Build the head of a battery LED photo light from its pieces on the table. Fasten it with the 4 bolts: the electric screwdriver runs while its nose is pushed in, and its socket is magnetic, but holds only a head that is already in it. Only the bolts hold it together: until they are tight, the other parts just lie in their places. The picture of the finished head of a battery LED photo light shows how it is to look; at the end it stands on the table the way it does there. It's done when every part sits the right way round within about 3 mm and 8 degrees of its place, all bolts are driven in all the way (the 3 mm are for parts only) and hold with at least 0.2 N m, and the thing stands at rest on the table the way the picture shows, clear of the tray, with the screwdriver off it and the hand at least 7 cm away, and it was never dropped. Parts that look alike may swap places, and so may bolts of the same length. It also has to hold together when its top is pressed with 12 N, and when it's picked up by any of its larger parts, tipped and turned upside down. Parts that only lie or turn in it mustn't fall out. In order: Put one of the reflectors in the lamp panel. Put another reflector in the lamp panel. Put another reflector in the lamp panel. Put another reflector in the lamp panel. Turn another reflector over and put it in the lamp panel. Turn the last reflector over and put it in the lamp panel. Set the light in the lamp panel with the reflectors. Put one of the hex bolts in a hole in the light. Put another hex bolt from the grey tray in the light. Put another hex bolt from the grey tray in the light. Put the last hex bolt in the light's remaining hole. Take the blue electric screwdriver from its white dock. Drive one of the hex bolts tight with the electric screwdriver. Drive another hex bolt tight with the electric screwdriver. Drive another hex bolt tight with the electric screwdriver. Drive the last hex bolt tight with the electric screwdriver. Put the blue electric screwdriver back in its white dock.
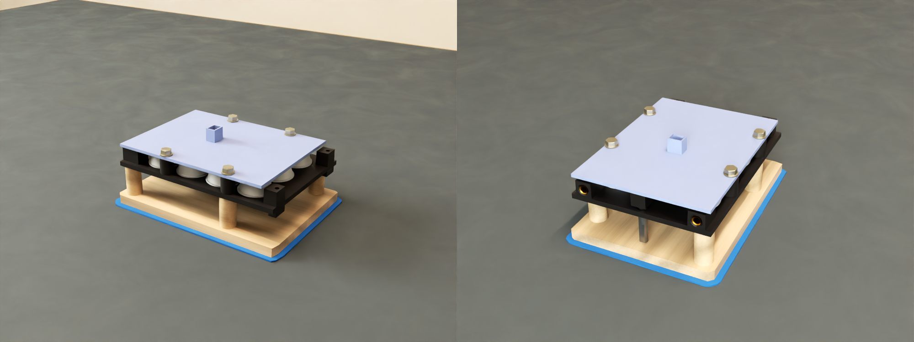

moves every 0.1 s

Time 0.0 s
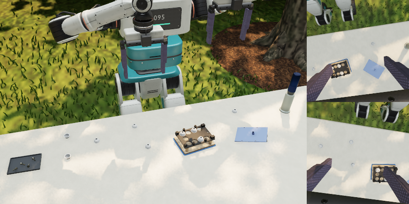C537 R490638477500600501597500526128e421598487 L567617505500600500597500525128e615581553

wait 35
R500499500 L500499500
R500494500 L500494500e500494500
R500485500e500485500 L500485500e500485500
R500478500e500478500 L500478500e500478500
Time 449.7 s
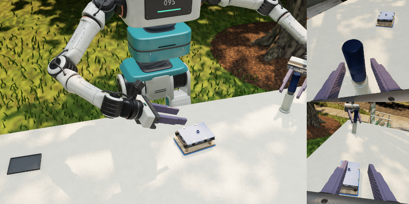C537 R523662445583544534538499408050e415633477 L646681505446552434423501563062e634613598

hold
L501500501
L502498503
L504496505
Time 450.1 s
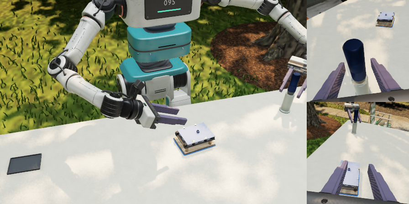C537 R523662445583544534538499408050e415633477 L646680506446552434423501563063e634612598

L508492510
L512488514
L515484517
L515483518
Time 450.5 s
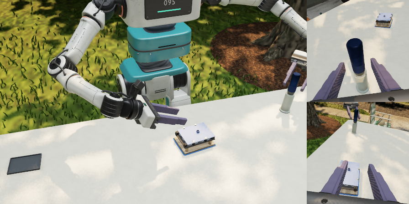C537 R523662445583544534538499408050e415633477 L652674513446552434422501563063e635608599

L512483516
L508484511
L505488506
L502492503
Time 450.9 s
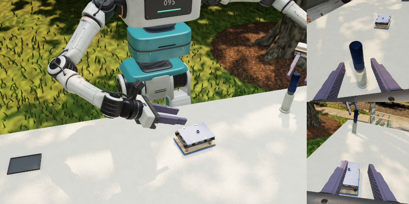C537 R523662445583544534538499408050e415633477 L655668517446552434422501563063e635602601

L500497501
hold
hold
hold
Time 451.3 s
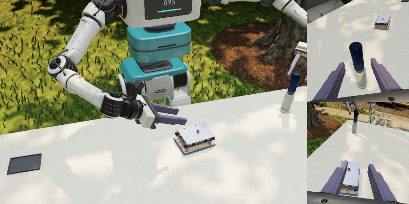C537 R523662445583544534538499408050e415633477 L655668517446552434423501563063e635602601

hold
hold
hold
hold
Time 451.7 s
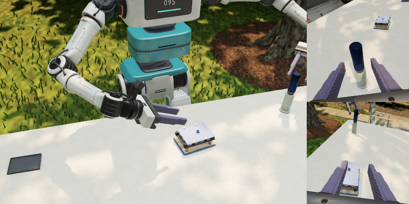C537 R523662445583544534538499408050e415633477 L655668517446552434423501563063e635602601

hold
hold
hold
hold
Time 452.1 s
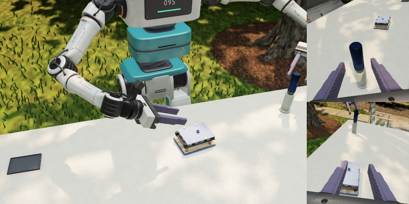C537 R523662445583544534538499408050e415633477 L655668517446552434423501563063e635602601

done
